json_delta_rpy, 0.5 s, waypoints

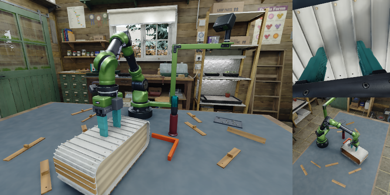R 465 0 138, 0 0 -100, -96 28 0, 57. Camera 864 198 366, -95 -17 -26, -18 98 0

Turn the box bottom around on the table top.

{"arm": {"position": {"x": -5.0, "y": -7.4, "z": 0.6}, "rotation": {"roll": -0.1, "pitch": 0.0, "yaw": 20.8}, "grip": 0.50}}
